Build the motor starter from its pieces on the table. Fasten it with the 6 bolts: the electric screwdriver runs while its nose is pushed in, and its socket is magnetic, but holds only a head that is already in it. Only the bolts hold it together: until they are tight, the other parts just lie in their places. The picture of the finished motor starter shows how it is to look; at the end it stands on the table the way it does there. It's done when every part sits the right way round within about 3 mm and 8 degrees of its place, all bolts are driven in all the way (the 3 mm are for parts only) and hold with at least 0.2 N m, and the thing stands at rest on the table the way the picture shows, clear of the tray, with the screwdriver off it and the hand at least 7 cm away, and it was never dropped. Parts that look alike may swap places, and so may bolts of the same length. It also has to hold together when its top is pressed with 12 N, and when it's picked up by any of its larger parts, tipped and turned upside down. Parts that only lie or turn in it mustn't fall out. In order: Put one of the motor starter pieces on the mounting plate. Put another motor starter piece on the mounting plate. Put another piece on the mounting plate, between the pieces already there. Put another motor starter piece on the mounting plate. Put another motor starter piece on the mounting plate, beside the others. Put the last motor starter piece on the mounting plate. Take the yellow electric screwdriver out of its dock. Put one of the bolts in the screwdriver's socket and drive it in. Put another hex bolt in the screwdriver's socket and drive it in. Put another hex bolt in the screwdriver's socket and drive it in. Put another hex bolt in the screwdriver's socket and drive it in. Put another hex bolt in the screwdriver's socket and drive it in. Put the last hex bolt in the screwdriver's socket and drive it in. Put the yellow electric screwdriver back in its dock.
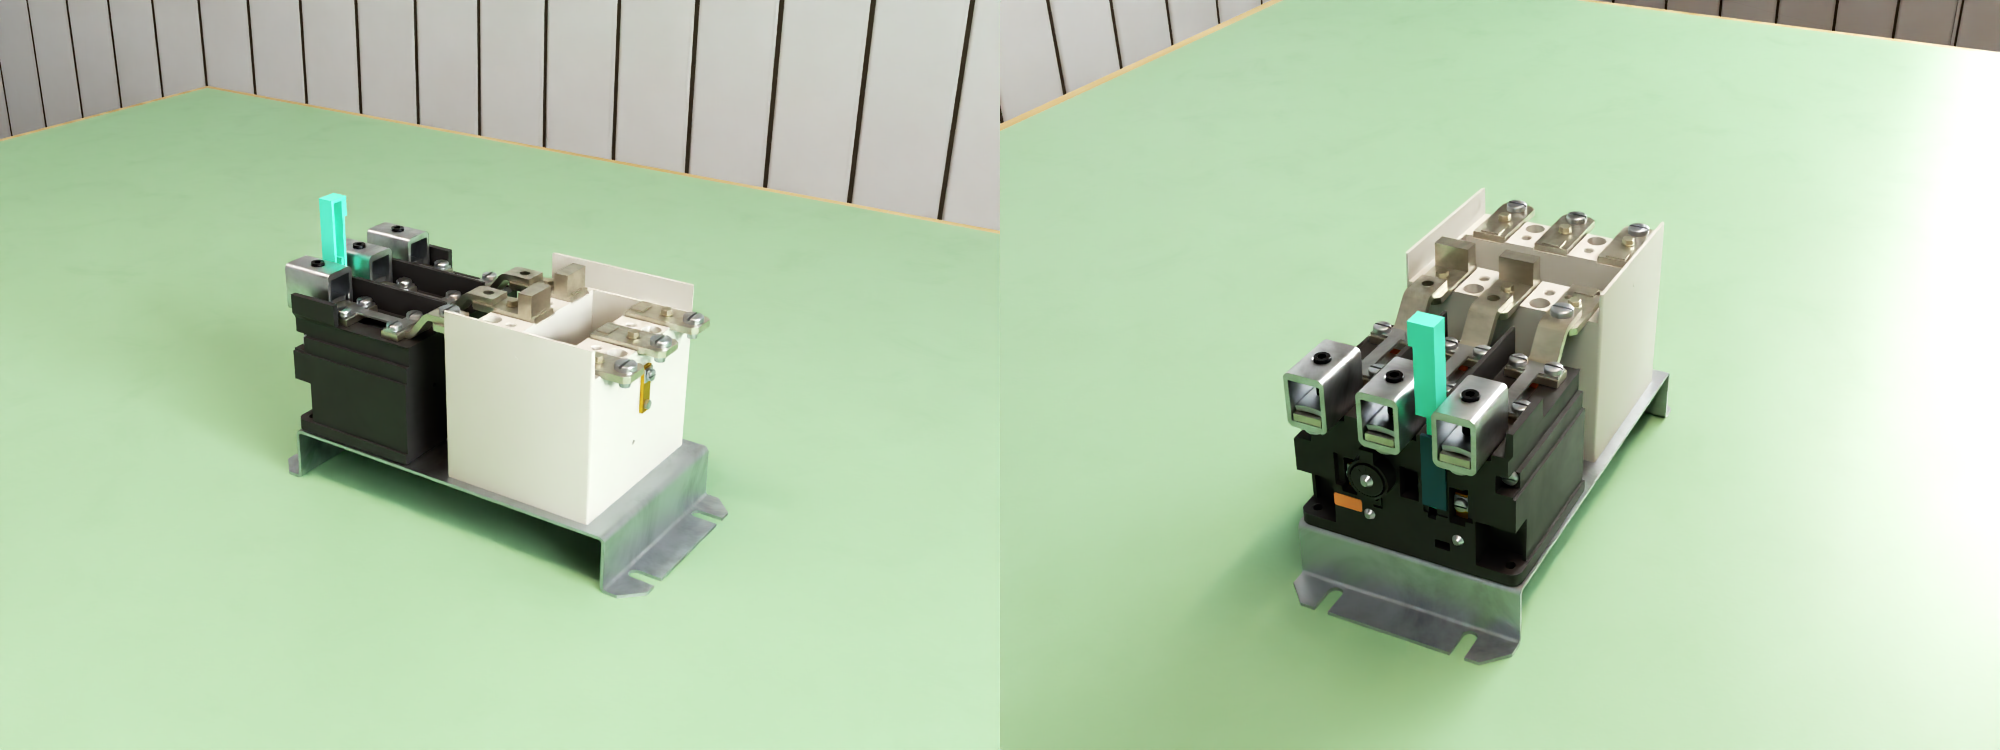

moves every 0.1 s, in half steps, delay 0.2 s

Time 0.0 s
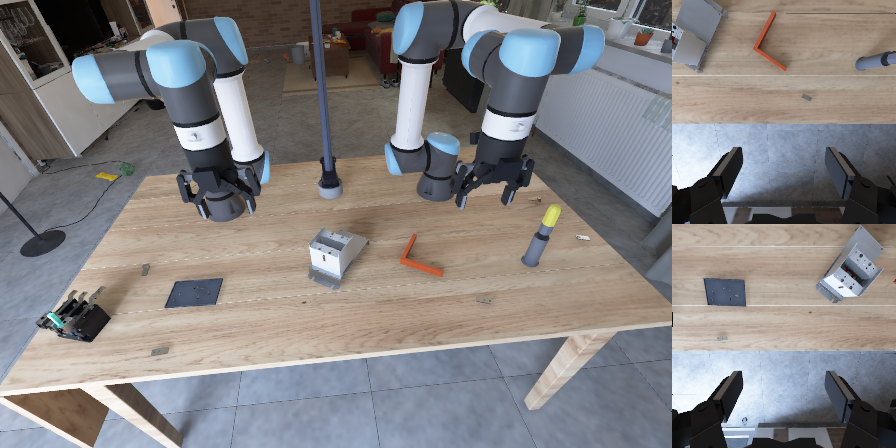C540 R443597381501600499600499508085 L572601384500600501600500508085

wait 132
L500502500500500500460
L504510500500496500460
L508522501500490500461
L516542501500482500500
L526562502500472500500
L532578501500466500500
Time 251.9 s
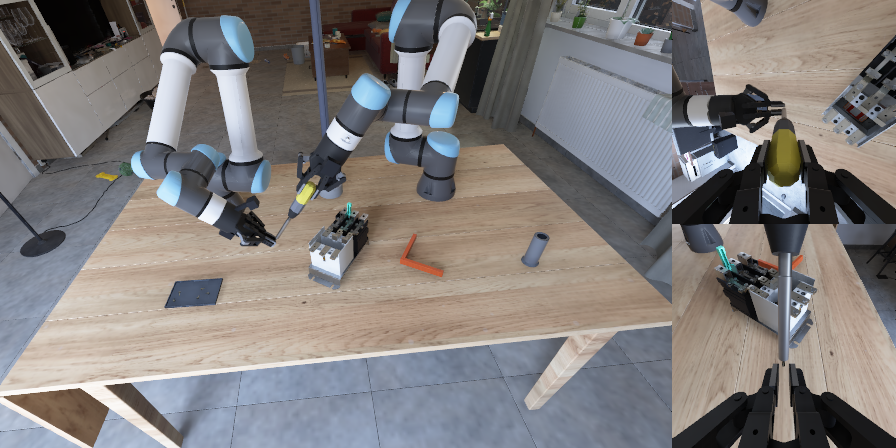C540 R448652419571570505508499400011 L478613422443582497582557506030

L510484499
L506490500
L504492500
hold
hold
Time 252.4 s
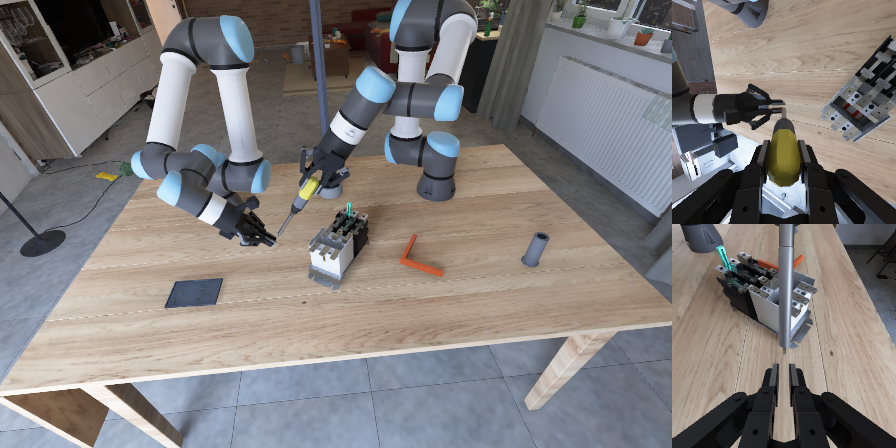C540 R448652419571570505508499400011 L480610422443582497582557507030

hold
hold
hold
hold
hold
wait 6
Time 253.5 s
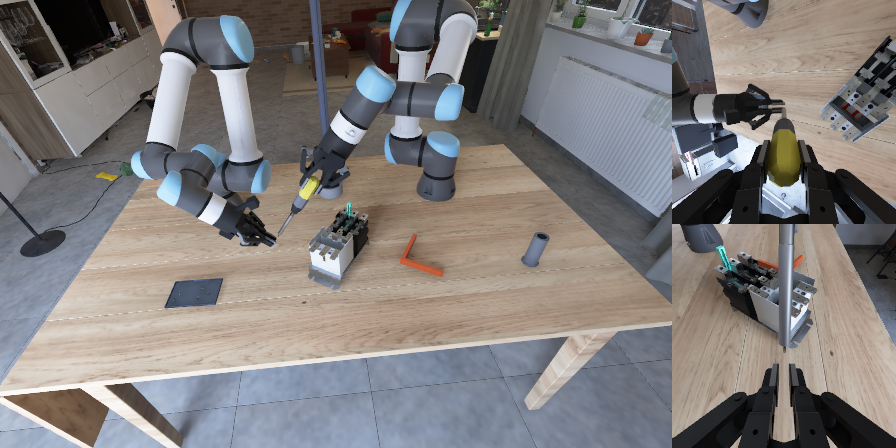C540 R448652419571570505508499400011 L480609422443582497582557507030

hold
hold
hold
hold
hold
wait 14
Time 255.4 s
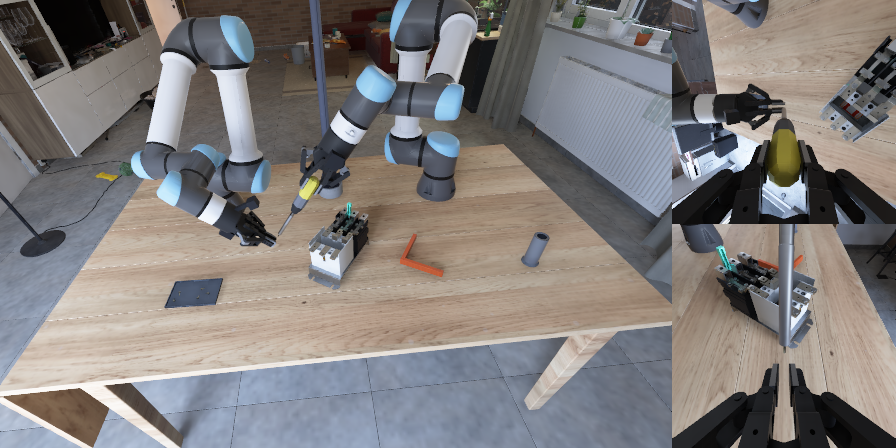C540 R448652419571570505508499400011 L480609422443582497582557507030

hold
hold
hold
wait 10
L500498500500500498500
L500494500501500492500
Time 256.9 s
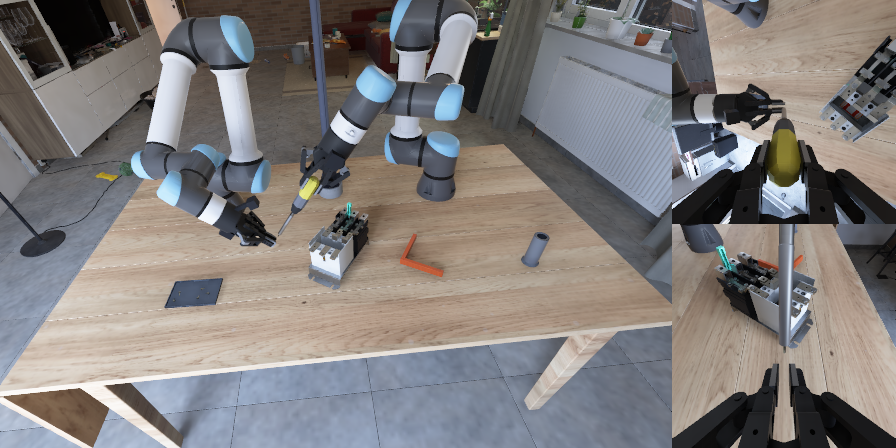C540 R448652419571570505508499400011 L480609422443582497582557507030

L500490500501500482500
L500484498502500470500
L496482496503500460500
L495482494504500450500
L493486491504500448500
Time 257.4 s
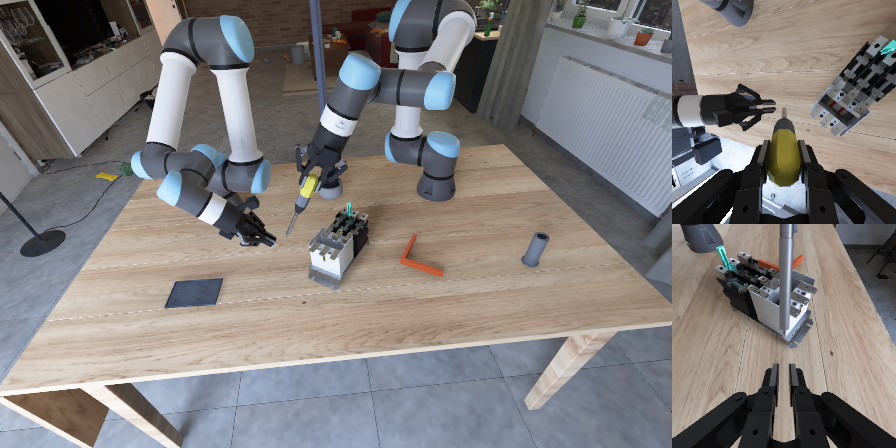C540 R448652419571571505508499400011 L481607421458591498591542507030

L493494491504500454500
L493506493503500466500
L494516496502500478500
L496520496503500488500
L498514498
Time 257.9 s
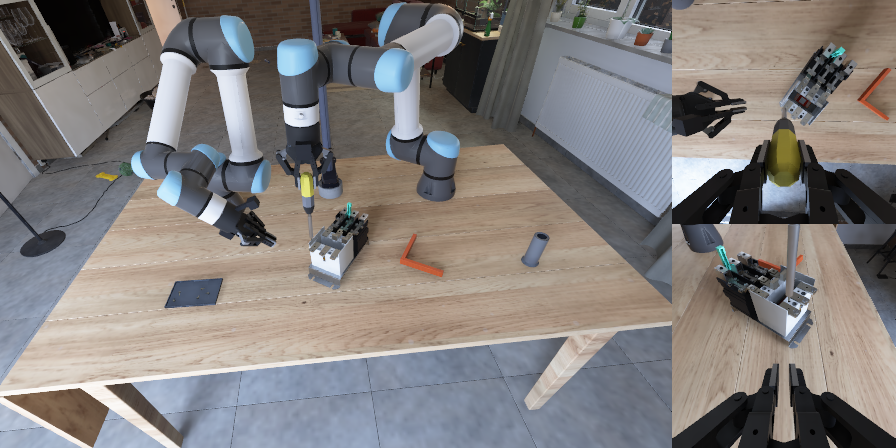C540 R448652419571571505508499400011 L479606419497600501600503508030

L500510500
hold
hold
hold
hold
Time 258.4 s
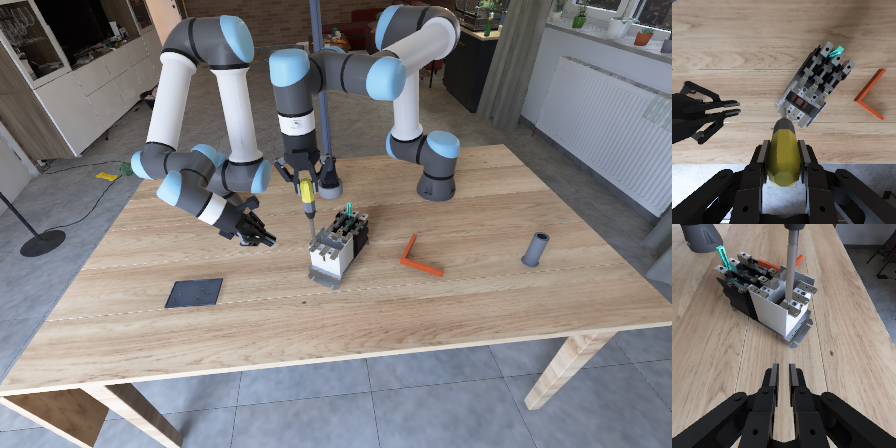C540 R448652419571570505508499400011 L479609419500600502600500508030

hold
hold
hold
hold
hold
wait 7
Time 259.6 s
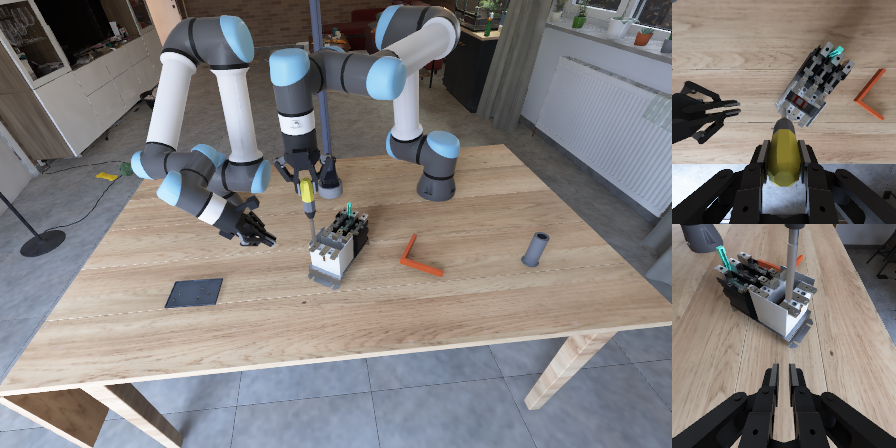C540 R448652419571570505508499400011 L479609419500600502600500508030

hold
hold
hold
hold
hold
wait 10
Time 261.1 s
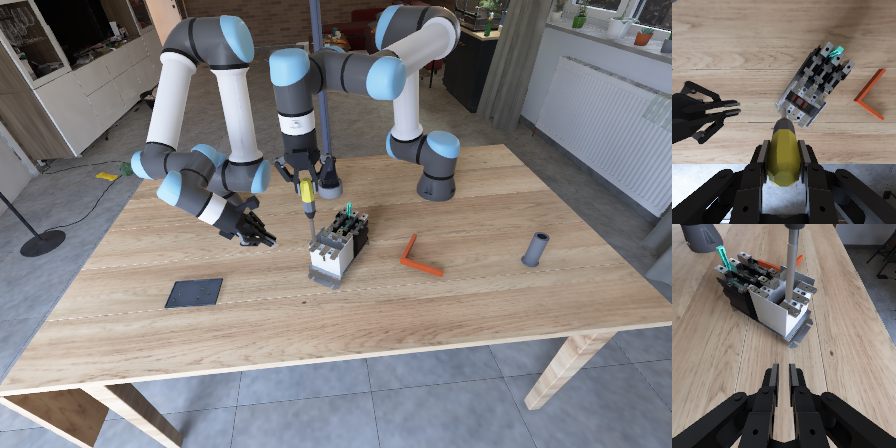C540 R448652419571570505508499400011 L479609419500600502600500508030

hold
hold
hold
hold
hold
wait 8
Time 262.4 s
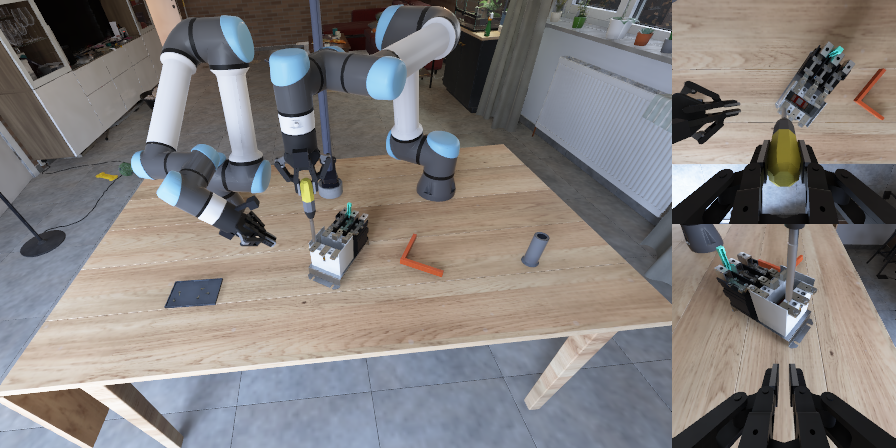C540 R448652419571570505508499400011 L479609419500600502600500508030

hold
hold
hold
hold
hold
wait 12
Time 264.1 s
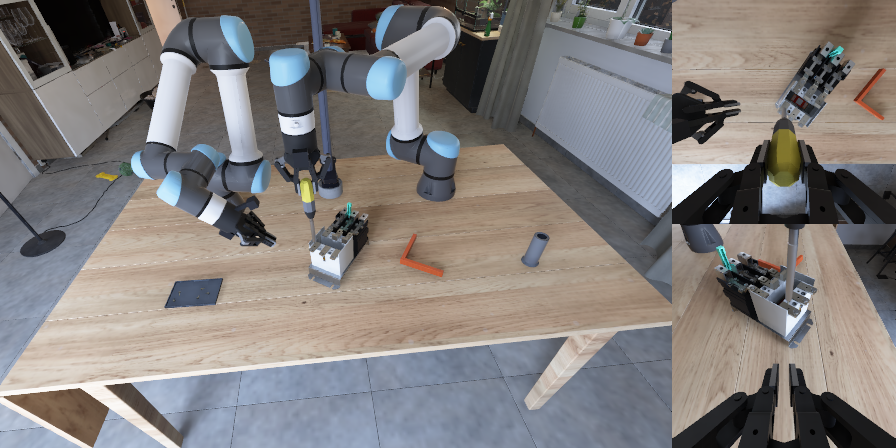C540 R448652419571570505508499400011 L479609419500600502600500508030

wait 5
L500500500
L498502500
L498506500
L498508498
L500506498
L500504500
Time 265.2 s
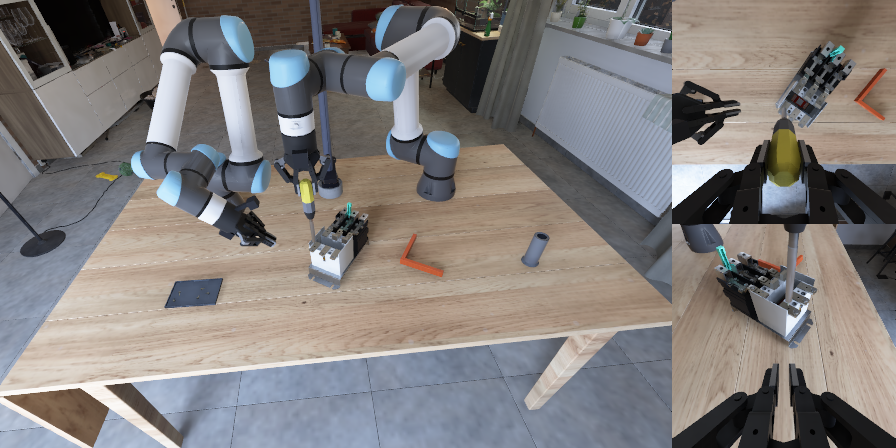C540 R448652419571570505508499400011 L478610419500600502600500508030

L500502500
L500502500
hold
L500500500
hold
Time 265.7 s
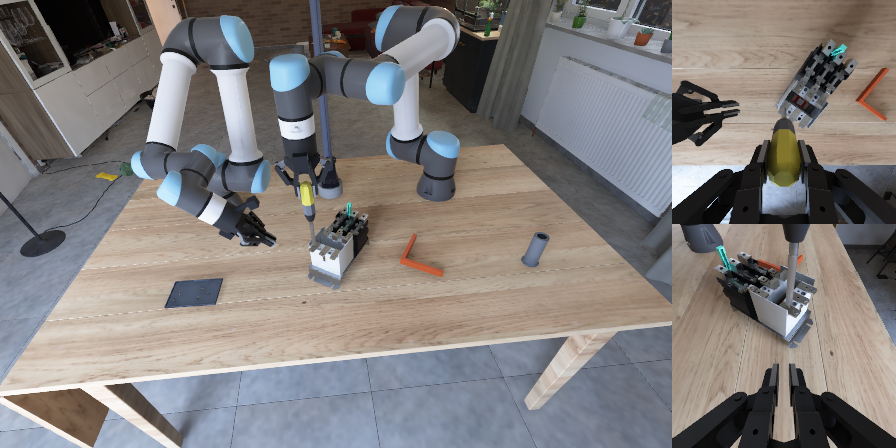C540 R448652419571570505508499400011 L478612419500600502600500508030

L500500500
L500500500
L500502500
L500502500
hold
hold
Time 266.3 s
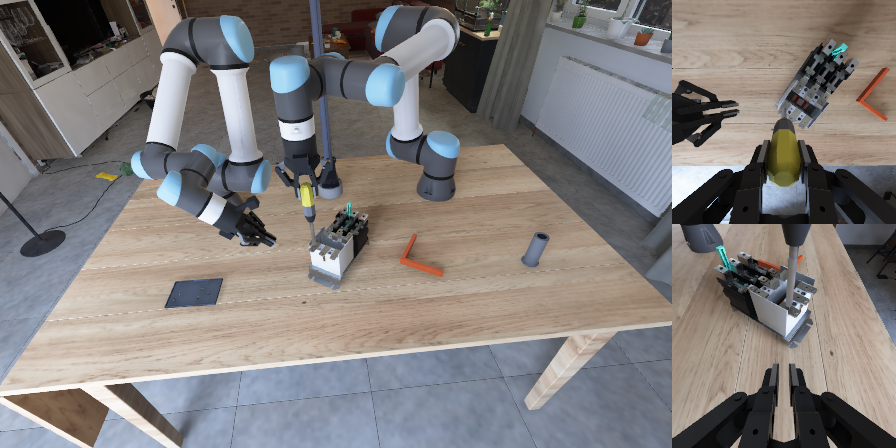C540 R448652419571570505508499400011 L478613419500600502600500508030

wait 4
L500500500
L500506500
L500510500
L500510500
L500510502
hold
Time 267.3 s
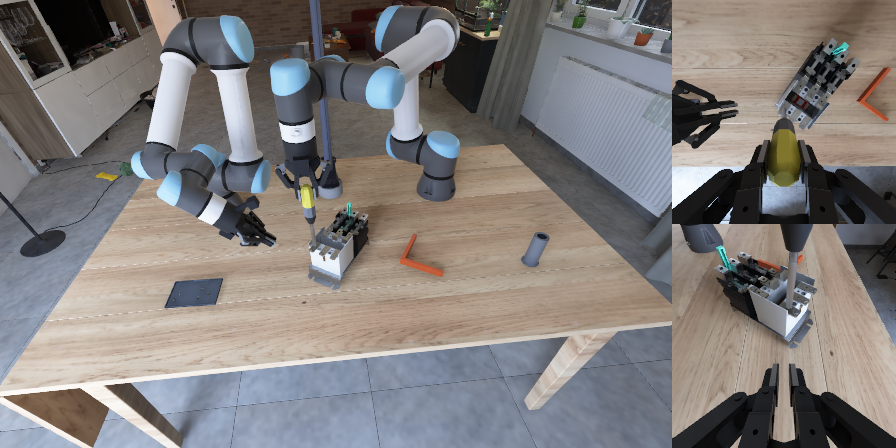C540 R448652419571570505508499400011 L478614419500600502600500508030

L500508500
L500508500
hold
hold
hold
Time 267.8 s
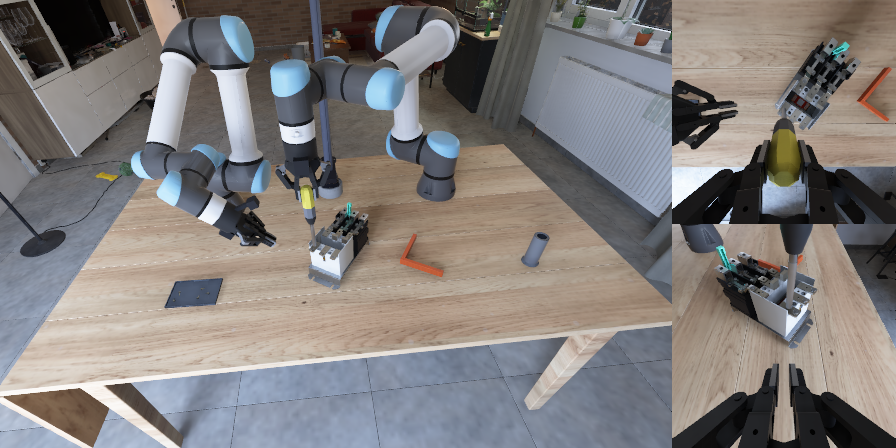C540 R448652419571570505508499400011 L478614419500600502600500508030

hold
L500508500
L500510500
hold
hold
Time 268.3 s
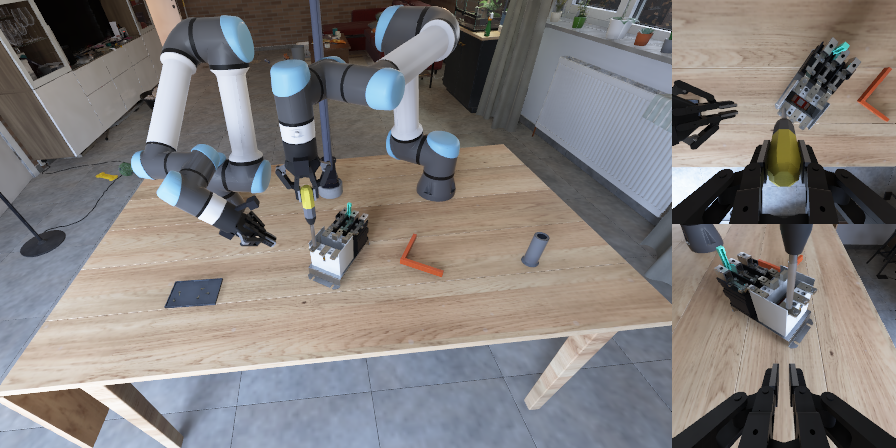C540 R448652419571570505508499400011 L478614419500600502600500508030

hold
L500510500
hold
hold
hold
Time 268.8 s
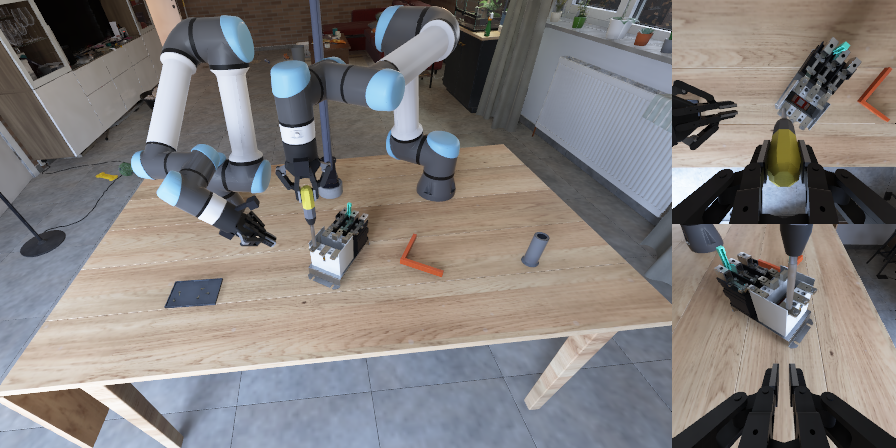C540 R448652419571570505508499400011 L478615419500600502600500508030

R498502500500500502503 L500510502
R488506497502502506500
R477510492503506510494
R457516485507512519500
R437524479512516529500 L500510500
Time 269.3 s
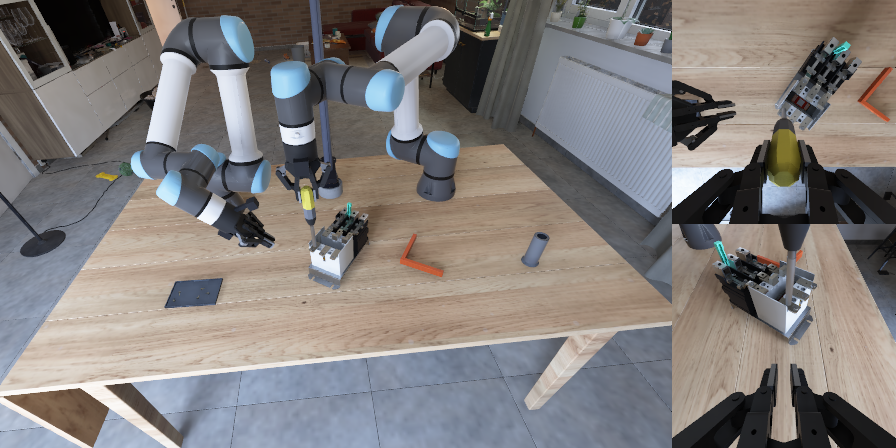C540 R446653419569573504507500400012 L478615419500600501600500508030

R420532473513520535500
R408536471513524541500
R404536470511526543500
R402536470509528543500
R404536468505528543500 L500510500
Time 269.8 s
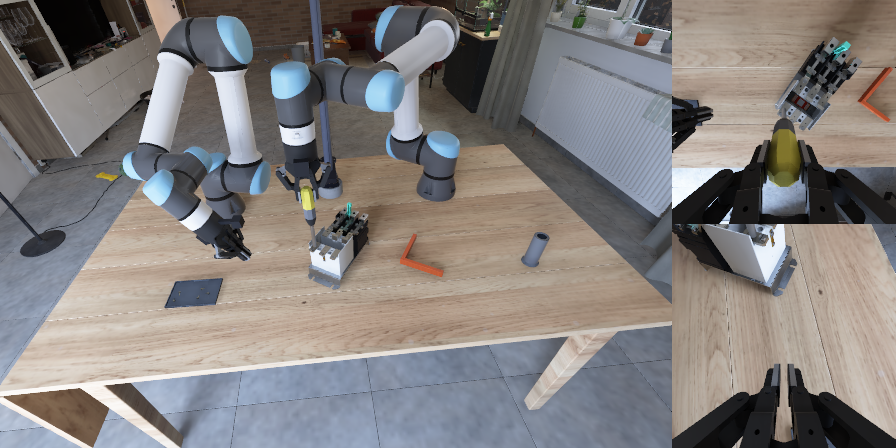C540 R426660412546589503487510401008 L478615419500600502600500508030

R404536466504530544500
R410536469503528542500
R422538474499524536500
R443540481498518528500 L500510502
R461540489498512520500
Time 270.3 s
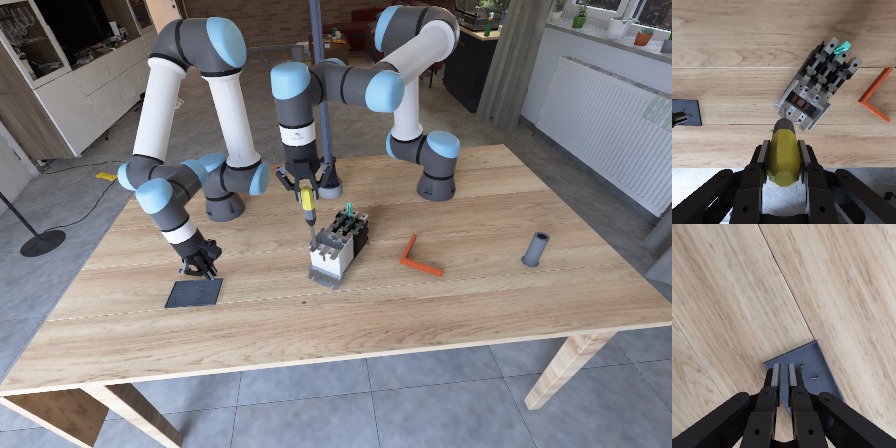C540 R401670404512599500459505409008 L478615419500600502600500508030

R480532494499506512500
R494524498
R500512500
L500510500
R500500500
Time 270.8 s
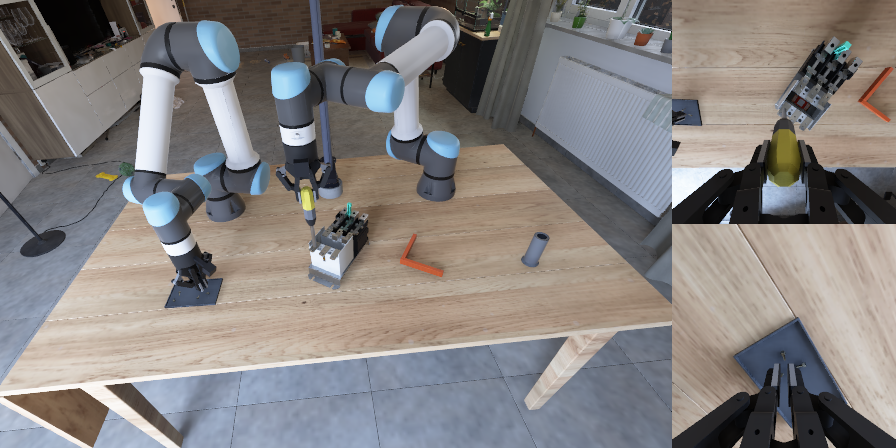C540 R394678402500600499452499412008 L478616419500600501600500508030

hold
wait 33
R500502500500500500506
R502502498500498500500
R506502498500494500500
R510504497500488500500
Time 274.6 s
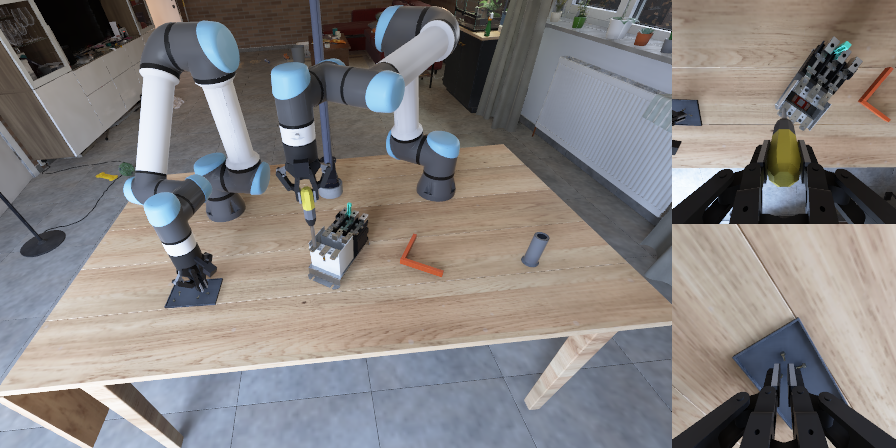C540 R394679402500600499452499412009 L478616419500600501600500508030

R514508495500484500500
R515508493500482500500
R514508495498482500500
R512510497498484500500
R510514497500488500500
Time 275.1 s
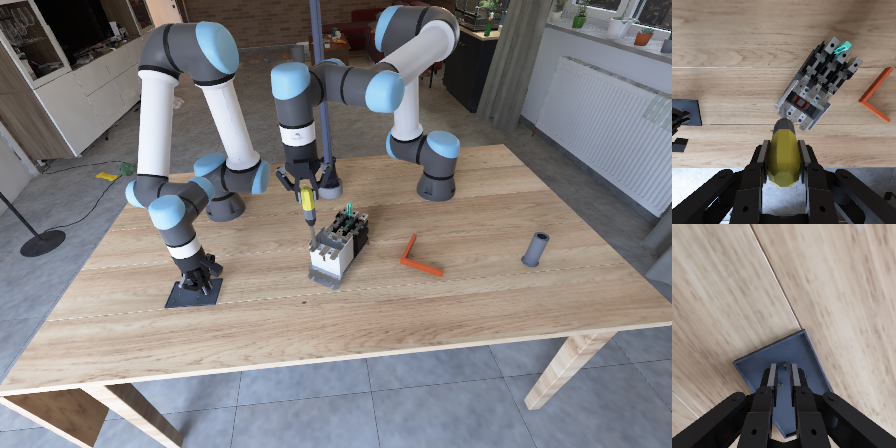C540 R397680401500600499462499407014 L478616419500600501600500508030

R504512496
R502508498
R500506500
R500506500
hold
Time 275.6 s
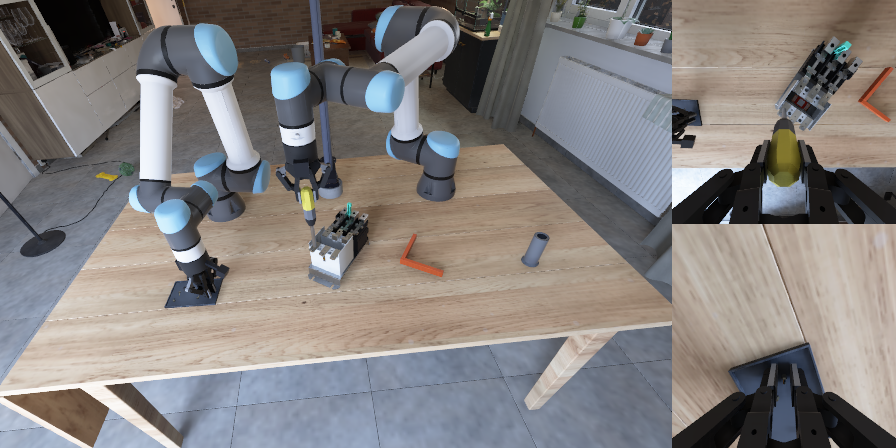C540 R399683400500600499470499405014 L478616419500600501600500508030

R500504500500500500492
hold
hold
hold
hold
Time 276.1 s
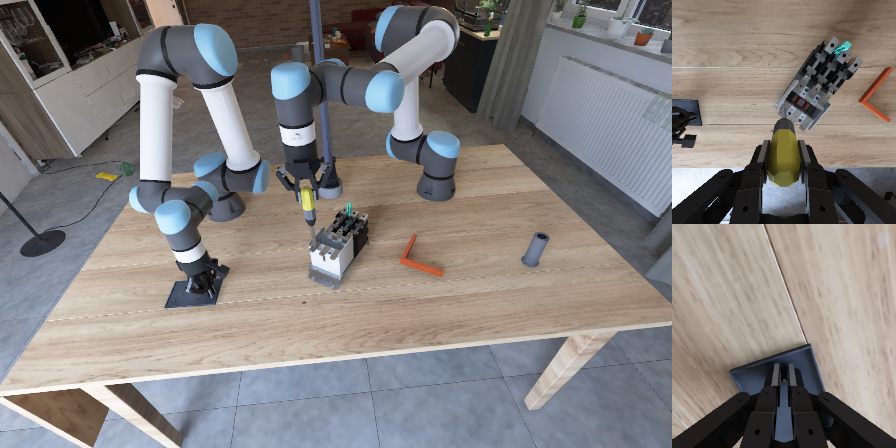C540 R399683400500600499470499404006 L478616419500600501600500508030

R500500500500500500497
R498494500500500500505
R492488499
R484486499
R472490498
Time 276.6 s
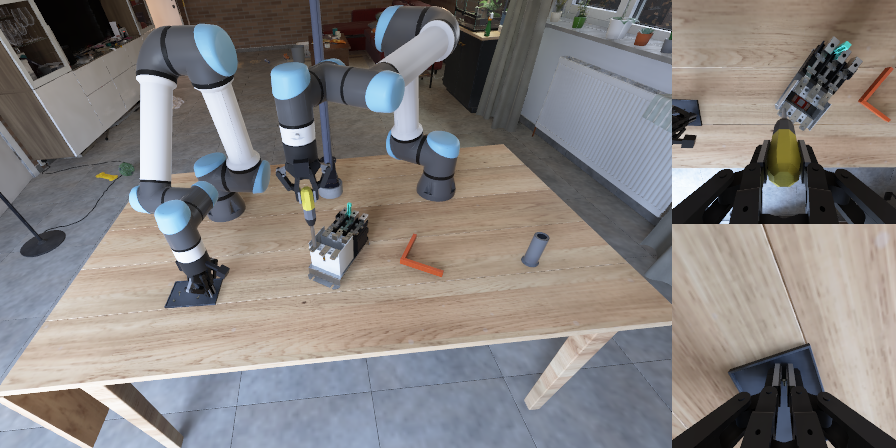C540 R399683400500600499470499404006 L478616419500600501600500508030

R462494495
R458500495
R462504495
R472508498
R484510499
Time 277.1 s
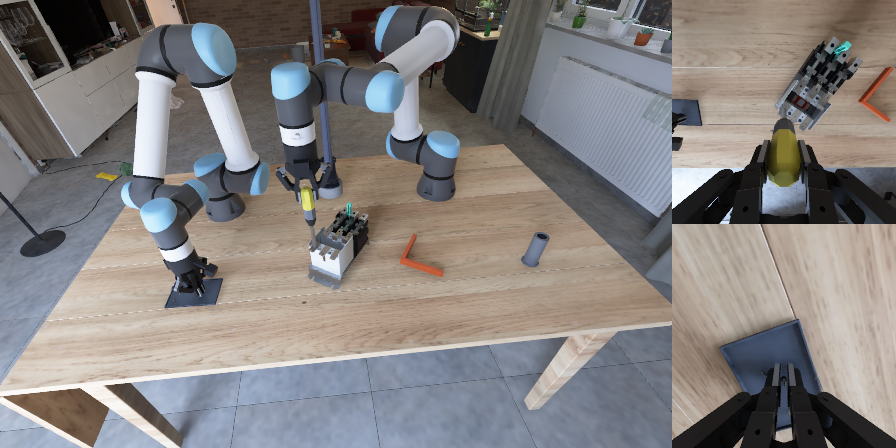C540 R391681399500600499470499404006 L478616419500600501600500508030

R494510500
R498508500500500500515
R500506500500500500508
hold
hold
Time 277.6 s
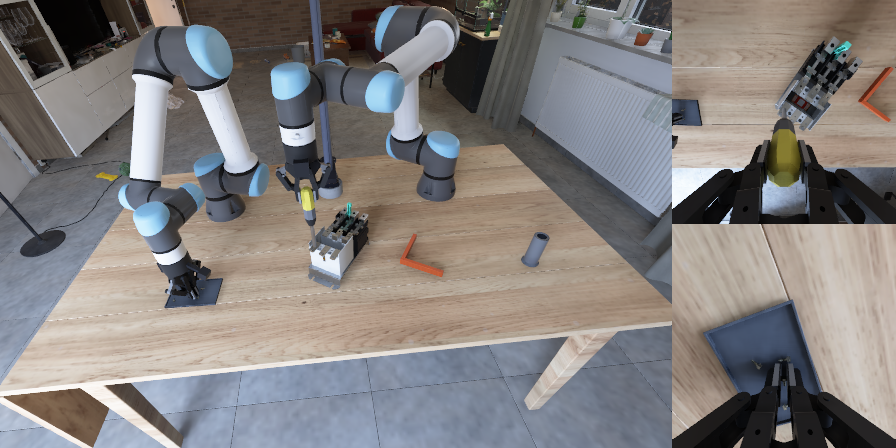C540 R387683399500600499470499404014 L478616419500600501600500508030

R500502500
R500496502
R498490502
R490482503
R480480504500500500503
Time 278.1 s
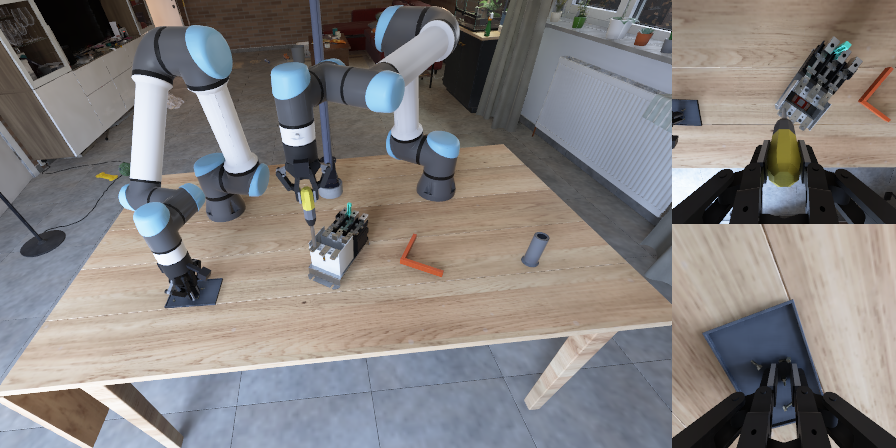C540 R387683399500600499470499404014 L478616419500600501600500508030

R477484506500500500503
R479490506500500500495
R488494503
hold
hold
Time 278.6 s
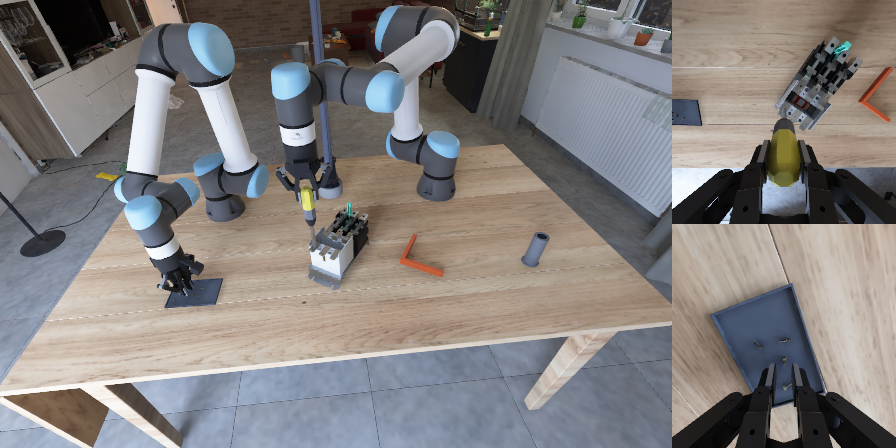C540 R383679400500600499470499404014 L478616419500600501600500508030

hold
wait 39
R500504500500496500500
R498510500500492500500
R498516500500490500500
R498520500500488500500
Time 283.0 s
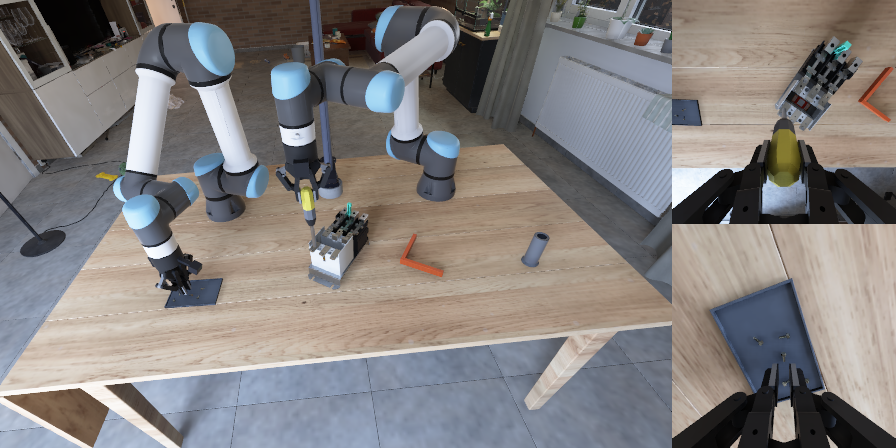C540 R382679400500600499472499404012 L478616419500600501600500508030

R500518500500490500500
R500512500
R500508500
R500506500
R500504500
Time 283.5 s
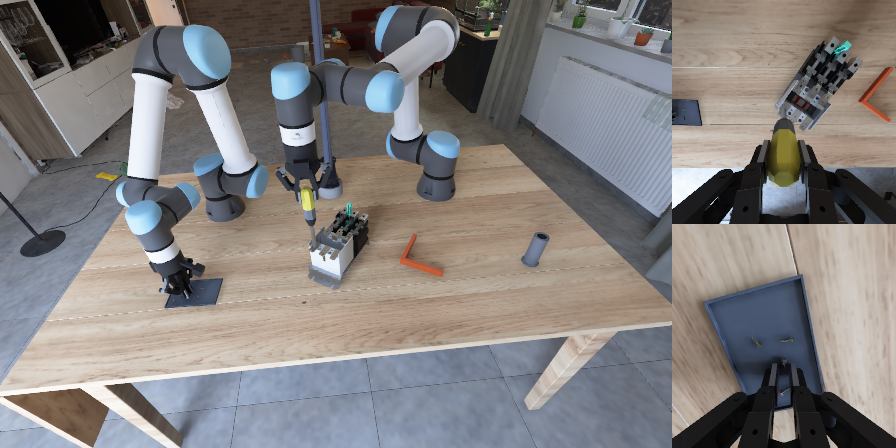C540 R382683400500600499479499402012 L478616419500600501600500508030

R500504500500500500488
hold
hold
hold
hold
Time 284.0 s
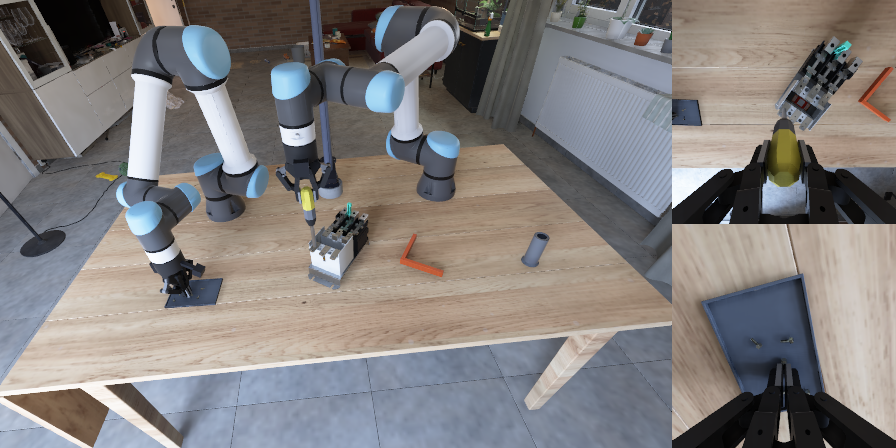C540 R382683400500600499480499402002 L478616419500600501600500508030

R500500500
R500496500
R500488500
R502480500
R502476500
R500476500
R498480502
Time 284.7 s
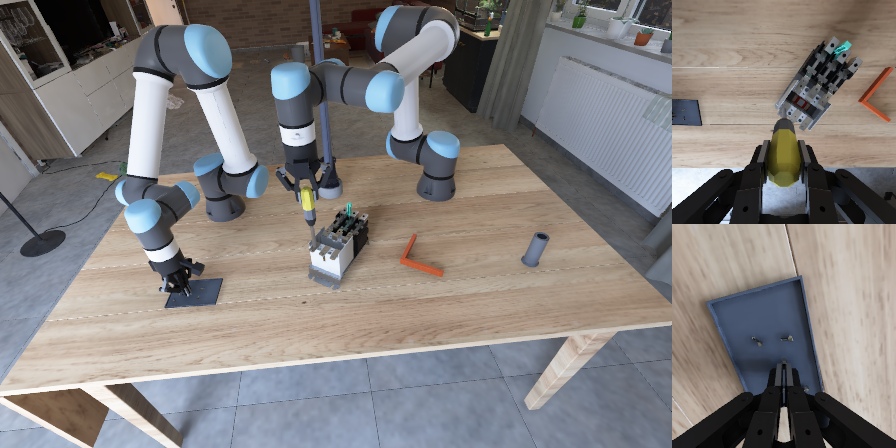C540 R382681400500600499479498402002 L478616419500600501600500508030

R498484500
hold
hold
R500500500
hold
